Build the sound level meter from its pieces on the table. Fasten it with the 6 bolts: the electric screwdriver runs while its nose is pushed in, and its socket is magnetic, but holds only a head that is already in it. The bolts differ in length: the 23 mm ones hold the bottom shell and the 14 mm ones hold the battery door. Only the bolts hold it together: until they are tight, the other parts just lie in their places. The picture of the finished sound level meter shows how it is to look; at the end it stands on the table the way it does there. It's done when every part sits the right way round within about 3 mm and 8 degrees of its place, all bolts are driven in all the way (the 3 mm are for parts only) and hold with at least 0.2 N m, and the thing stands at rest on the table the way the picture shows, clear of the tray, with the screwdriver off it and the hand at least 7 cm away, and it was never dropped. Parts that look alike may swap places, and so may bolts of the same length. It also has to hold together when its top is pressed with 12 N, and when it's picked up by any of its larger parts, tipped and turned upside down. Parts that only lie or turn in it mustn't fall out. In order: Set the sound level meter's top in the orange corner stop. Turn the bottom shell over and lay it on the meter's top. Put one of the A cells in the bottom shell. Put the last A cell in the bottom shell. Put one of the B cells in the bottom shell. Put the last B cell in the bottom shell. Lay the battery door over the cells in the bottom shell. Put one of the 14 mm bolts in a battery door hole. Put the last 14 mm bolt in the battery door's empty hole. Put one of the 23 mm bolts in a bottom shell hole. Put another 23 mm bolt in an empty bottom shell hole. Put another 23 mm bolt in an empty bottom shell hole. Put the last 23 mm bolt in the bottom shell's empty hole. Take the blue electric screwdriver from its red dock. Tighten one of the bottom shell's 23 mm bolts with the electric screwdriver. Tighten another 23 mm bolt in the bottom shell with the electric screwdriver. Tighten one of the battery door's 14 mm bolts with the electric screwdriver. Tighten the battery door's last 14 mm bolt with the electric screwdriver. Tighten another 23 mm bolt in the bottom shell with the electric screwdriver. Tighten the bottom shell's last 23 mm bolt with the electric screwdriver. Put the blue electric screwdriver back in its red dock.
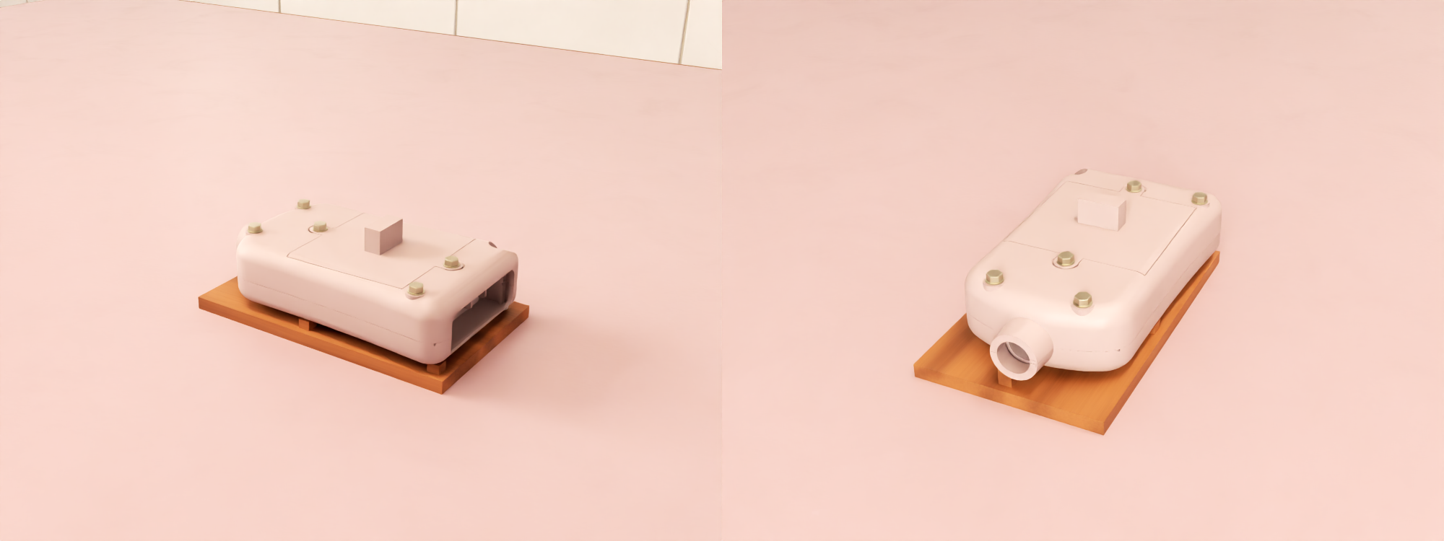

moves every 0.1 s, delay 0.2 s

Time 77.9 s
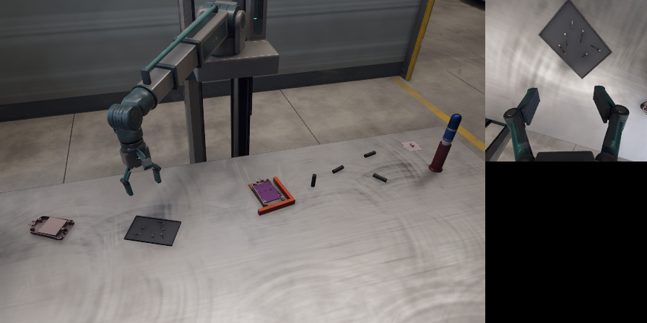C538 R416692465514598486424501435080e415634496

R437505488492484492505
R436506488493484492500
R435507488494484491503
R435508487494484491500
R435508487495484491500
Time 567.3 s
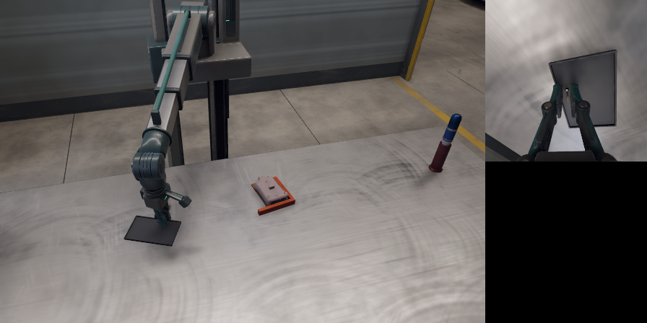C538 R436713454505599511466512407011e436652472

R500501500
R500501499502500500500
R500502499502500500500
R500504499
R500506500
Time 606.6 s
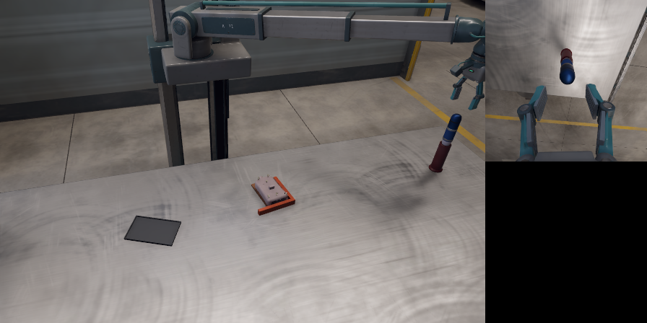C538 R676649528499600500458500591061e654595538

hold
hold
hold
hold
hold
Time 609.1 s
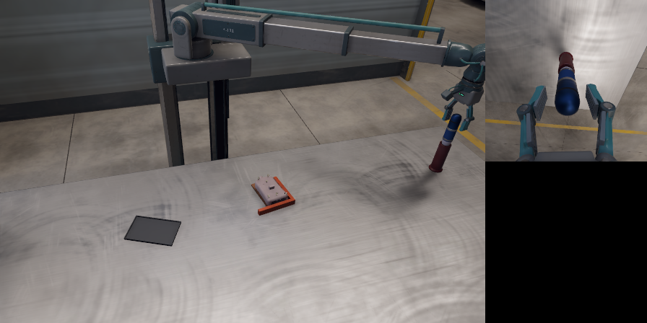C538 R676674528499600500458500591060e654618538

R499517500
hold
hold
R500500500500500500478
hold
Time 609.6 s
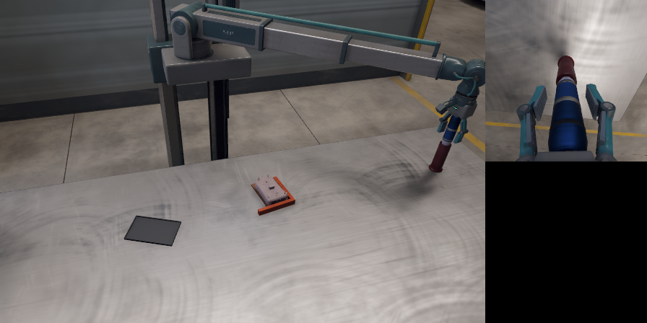C538 R676682528499600500458500591060e654624538

hold
hold
hold
hold
R500499500500500500463
hold
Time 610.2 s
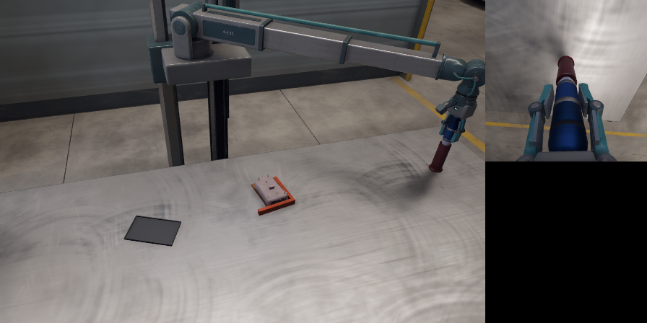C538 R676682528499600500458500591038e654625538

hold
hold
hold
hold
hold
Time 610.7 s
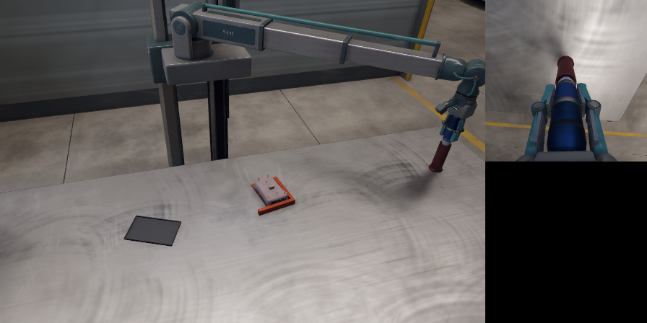C538 R676682529499600500458499591033e654624538

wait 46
R501493500
R501483500
R500467500
R499451501
R499440501
R500434500
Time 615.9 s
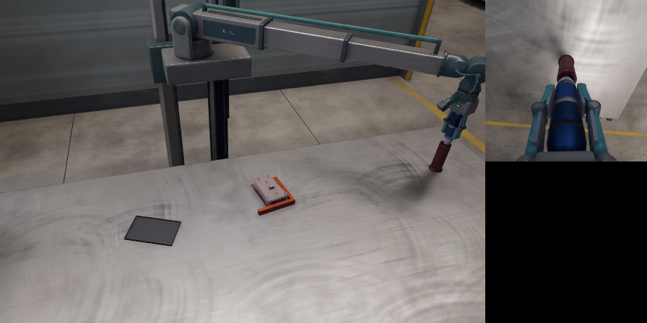C538 R676676528499600500458500591033e654616538

R490444498
R473460495
R455480492
R443494490
R438501489
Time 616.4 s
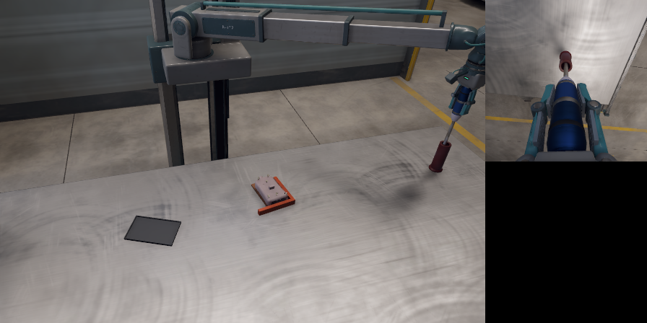C538 R671653527499600500458500591033e647598537

R436504488
R436505489
R436505489
R436505490
R436504489
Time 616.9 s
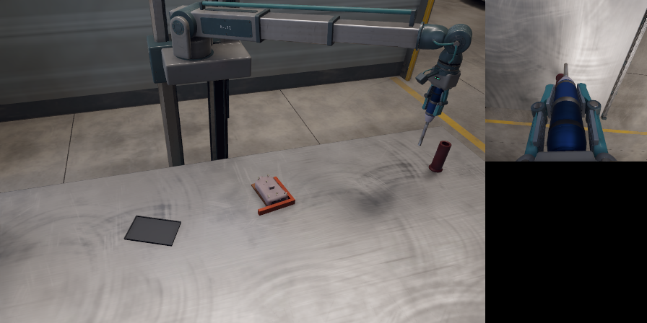C538 R645654522499600500458500591033e620600534

R436504489
R435504490
R435504491
R433504491
R433503490
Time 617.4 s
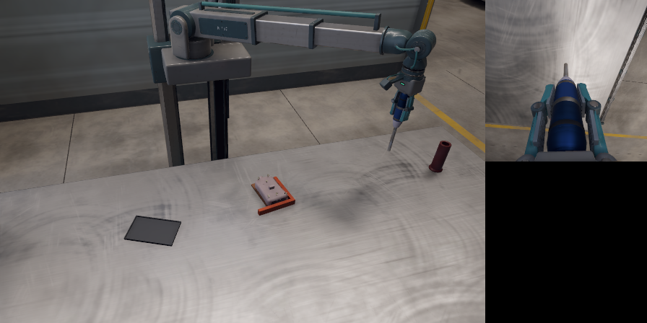C538 R617657517499600500458500591033e594602531

R433503489
R434503489
R435504489
R435504489
R435504489
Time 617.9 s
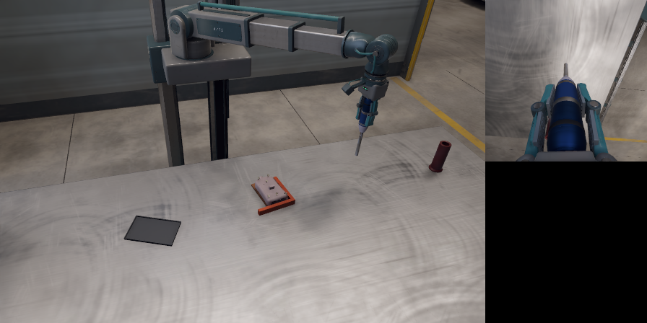C538 R588658513500600500458500591033e567604528

R434503489
R434502489
R434503489
R434504489
R434505490
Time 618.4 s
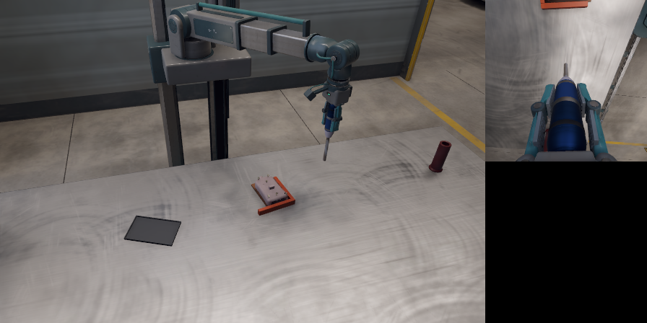C538 R560660508500600500458500591033e540606525

R434504490
R435504490
R436505490
R437507490
R439510490
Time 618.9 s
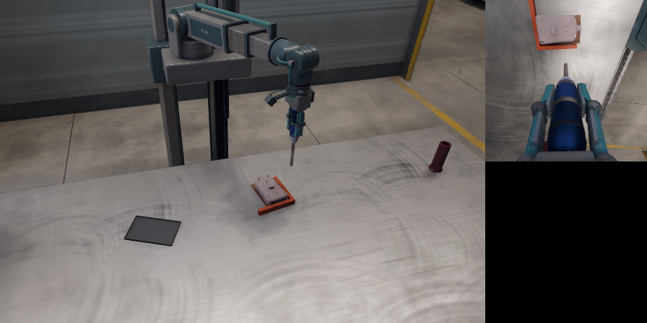C538 R532663503500600500458500591033e515608522

R452515491
R471521494
R488520497
hold
hold
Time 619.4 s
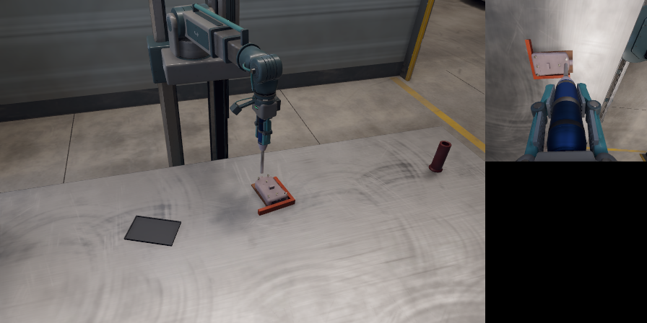C538 R511669499500600500458500591033e500614520

hold
hold
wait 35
R500501500501500500500
R499504500
R498505500
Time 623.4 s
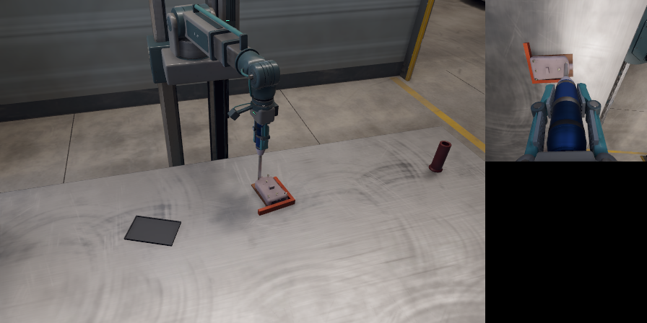C538 R511671499499600500458500591033e500615520

R499505500
R499506500
R500506500
R500506500
R500506501
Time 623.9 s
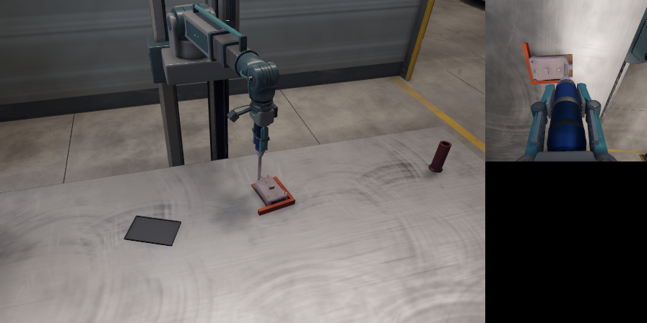C538 R510673498500600501458499591033e499616520

R500506500
R500505500
R500506500
R500507500
hold
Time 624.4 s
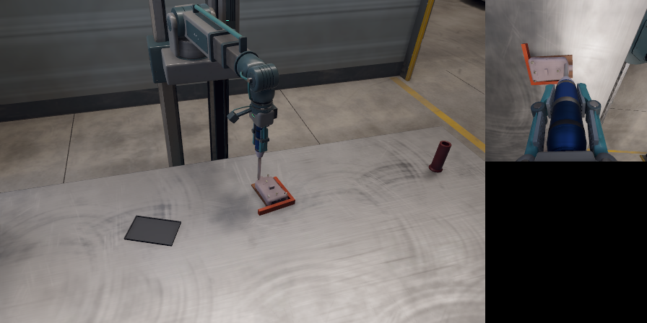C538 R510674499500600501458499591033e499617520

R500507500
R501508500
hold
hold
hold
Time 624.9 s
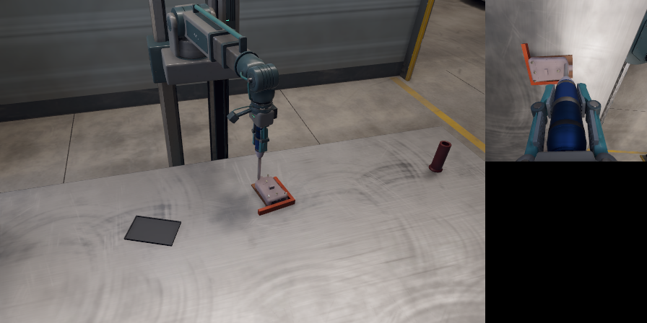C538 R510674499500600500458499591033e499617520

R500508500
hold
hold
hold
hold
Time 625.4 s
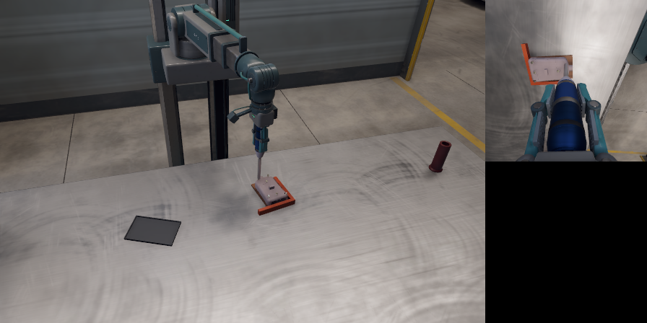C538 R510674499500600500458499591033e499617520

R500508500
hold
R500509500
hold
R501508500
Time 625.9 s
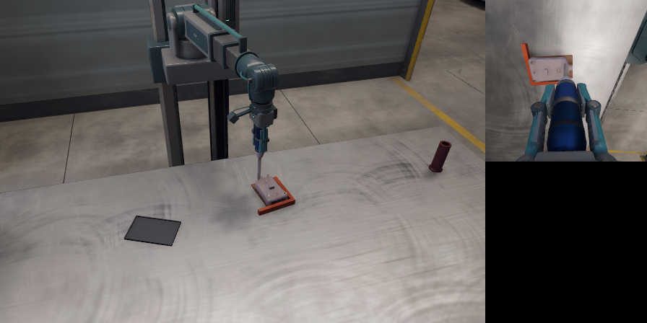C538 R510674499500600500458499591033e499617520

hold
hold
R500508500
hold
R500508500
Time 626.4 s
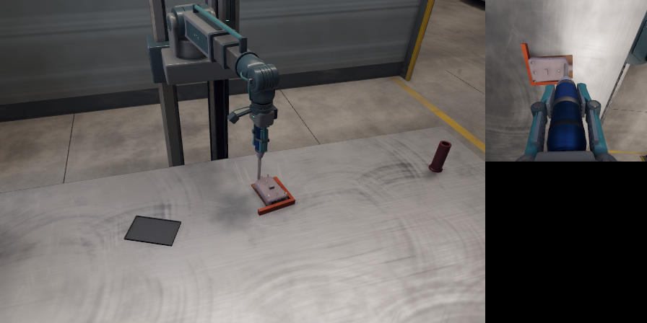C538 R510674499499600500458499591033e499617520

hold
hold
R500509500
hold
R500508500
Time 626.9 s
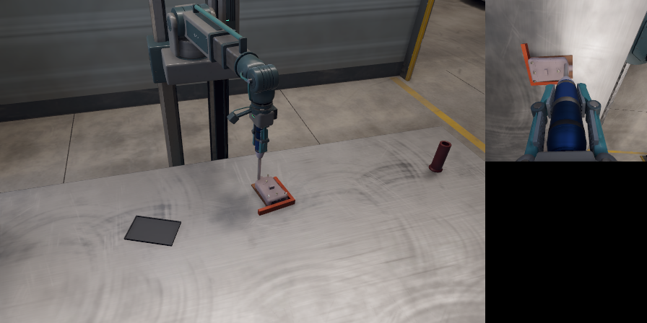C538 R510674499500600500458499591033e499618520

hold
hold
R501508500
hold
hold
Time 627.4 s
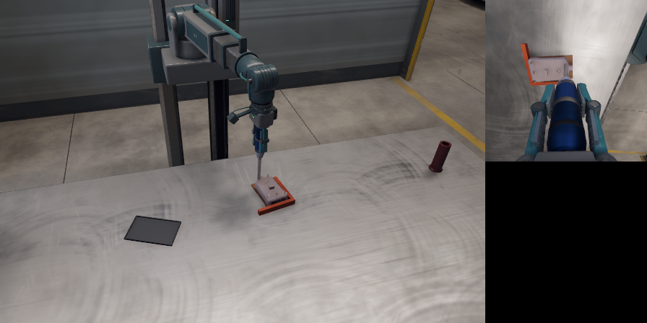C538 R510674499500600500458499591033e499618520

R500508500
R500509500
hold
R500508500
hold
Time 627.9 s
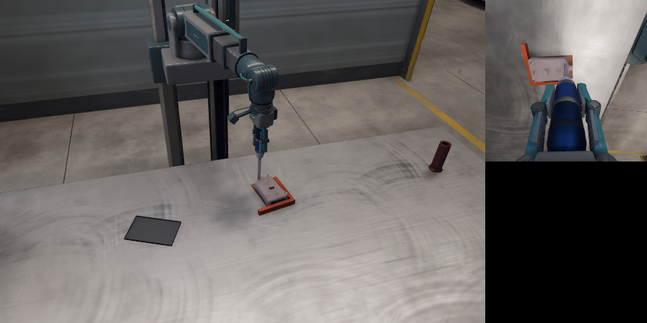C538 R510675499500600500458500591033e499618520

hold
hold
R501508500
hold
hold
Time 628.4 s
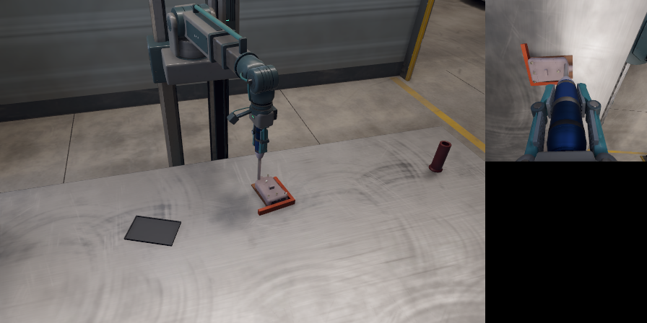C538 R510675499500600500458499591033e499618520

R500509500
hold
R500508500
hold
hold
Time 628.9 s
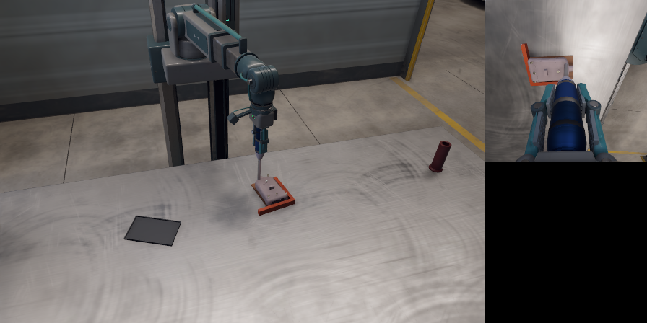C538 R510675499500600500458500591033e499618520

hold
hold
hold
hold
hold
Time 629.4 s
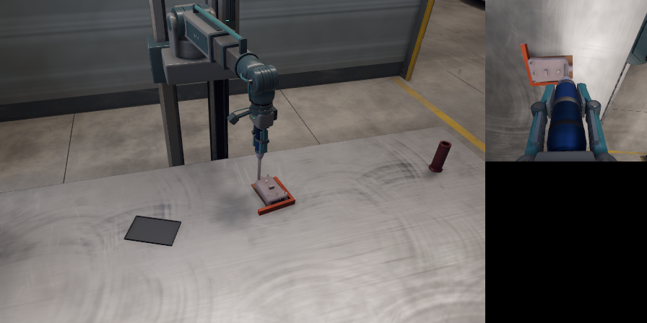C538 R510675499500600500458499591033e499618520

hold
hold
hold
hold
R500508500
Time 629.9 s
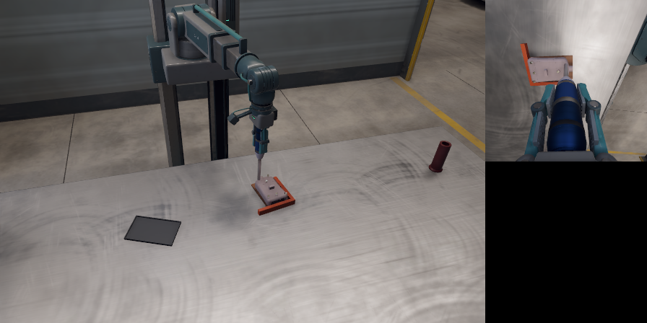C538 R510675499500600500458499591033e499618520

hold
hold
hold
hold
hold
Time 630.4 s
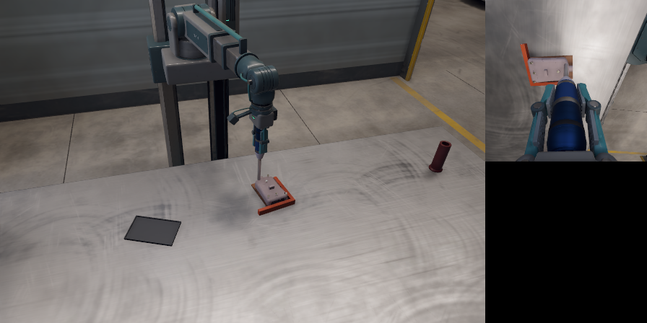C538 R510675499500600500458499591033e499618520

hold
R500509500
hold
hold
hold
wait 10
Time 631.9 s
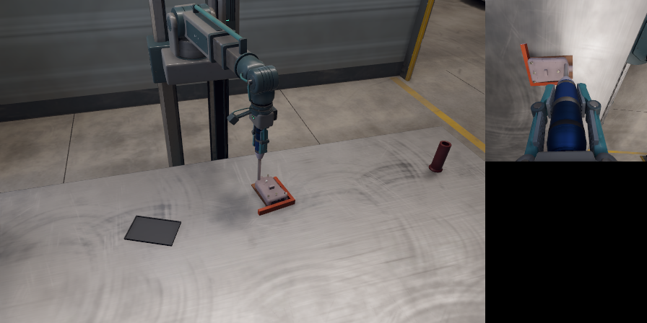C538 R510675499500600500458499591033e499618520

hold
hold
hold
hold
hold
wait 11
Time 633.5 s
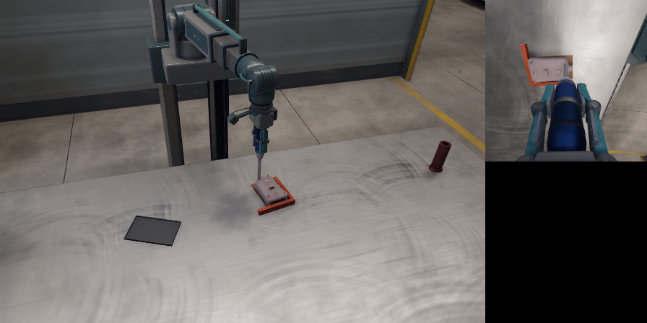C538 R510675499500600500458499591033e499618520

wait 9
R500506500
R500501501
R504497502499500503500
R513497506496500509500
R522500510493500516500
R527504512491500520500
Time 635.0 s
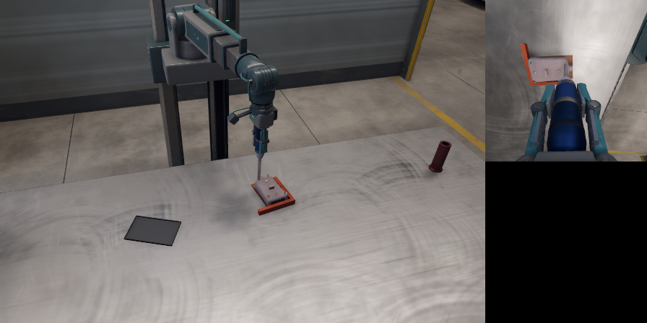C538 R511674499498600500458499591033e502617522

R528507513491500521500
R526509513491500521500
R523509511492500518500
R516504508495500511500
R508497504
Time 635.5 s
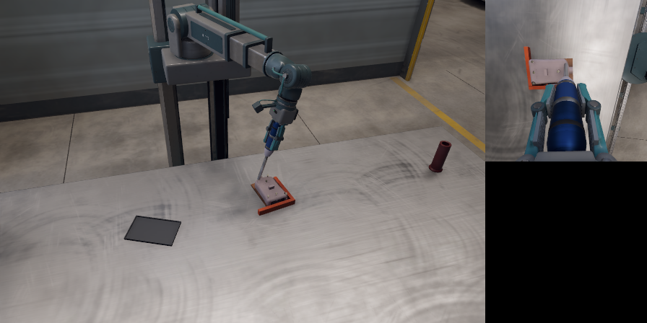C538 R522676504467593485458500591033e527623533

R503489502502500497500
R499484500503500493500
R495483498505500489500
R490485495507500485500
R488488494508500483500
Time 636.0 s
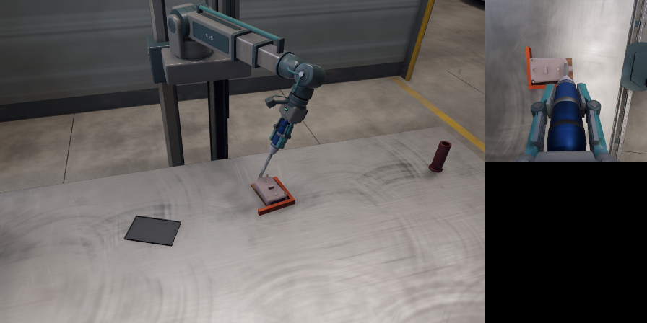C538 R525674506465593485458500591033e527619533

R488490494508500482500
R489492494508500482500
R490496495507500484500
R492503496506500487500
R495508498504500492500
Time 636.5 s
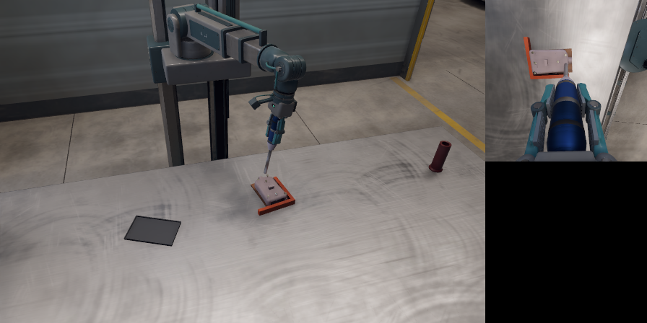C538 R520669503490599496458499591033e511613525

hold
R500503500
hold
hold
hold
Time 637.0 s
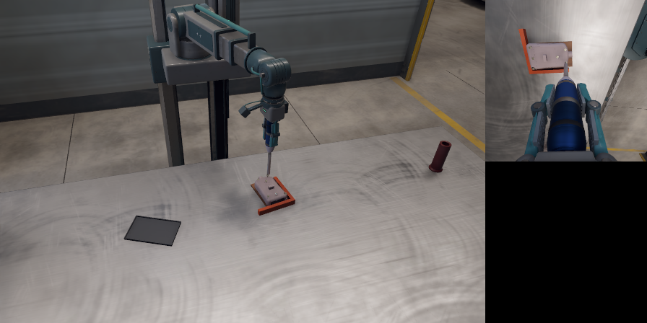C538 R519671502500600501458499591033e506615523

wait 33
R498499500
hold
R498500500
hold
hold
hold
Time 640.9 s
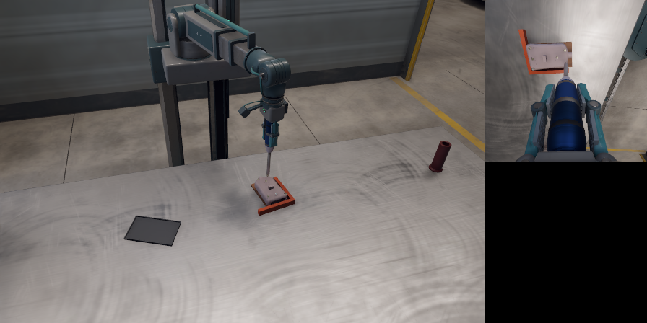C538 R518671502500600501458499591033e506615523

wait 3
R499501500499500499500
R499503500
R499505501
R500505500
R500506500
R500506500
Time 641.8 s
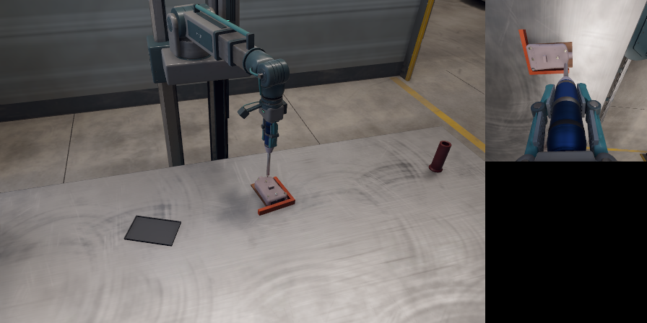C538 R518672503501600500458500591033e505616524

hold
R501505500
R501505500
R501506500
R500506500
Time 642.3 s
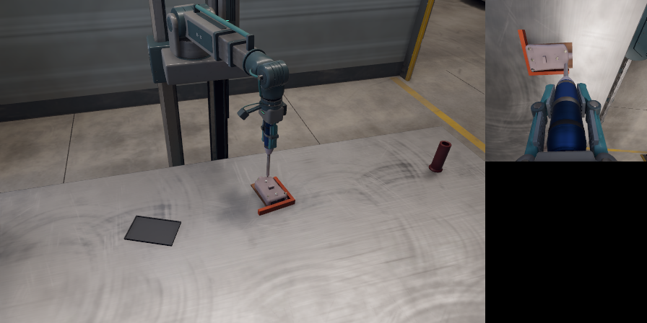C538 R518673503500600500458500591033e505617524

R500506500
R500507500
hold
R501507500
hold
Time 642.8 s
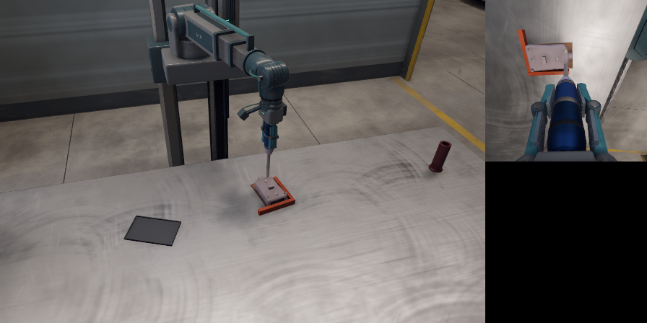C538 R518674503500600500458500591033e505617524

R501508499
hold
hold
hold
hold
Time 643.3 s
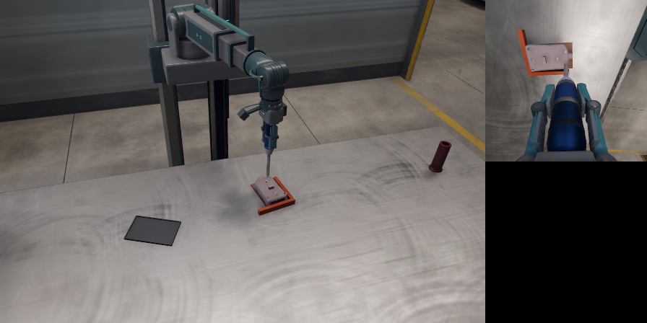C538 R518674503500600500458500591033e505617524

hold
hold
hold
hold
hold
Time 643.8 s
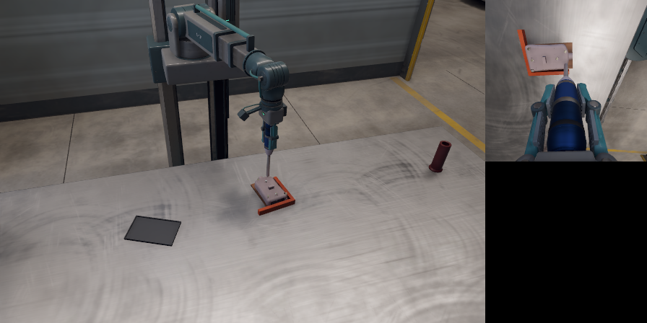C538 R518674503500600500458500591033e505617524

R501508500
hold
hold
hold
hold
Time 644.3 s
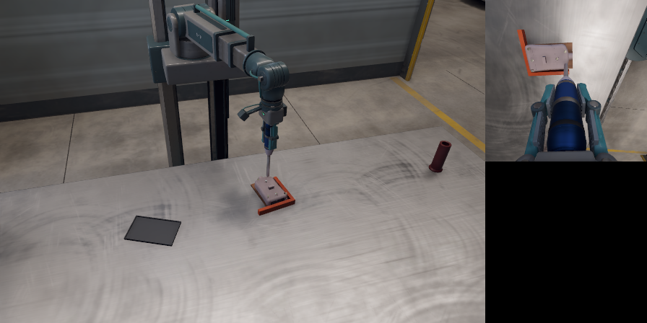C538 R518674503500600500458500591033e505617524

hold
hold
hold
hold
hold
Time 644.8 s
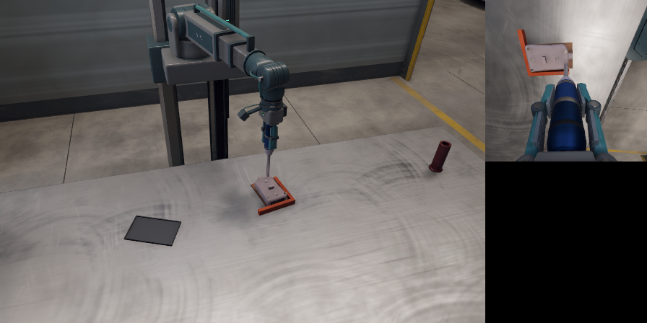C538 R518674503500600500458500591033e505618524

R500508500
hold
hold
hold
hold
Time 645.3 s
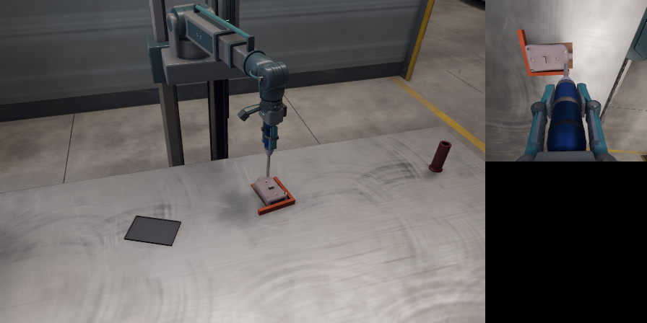C538 R518674503500600500458500591033e505618524

hold
hold
hold
hold
R501508499
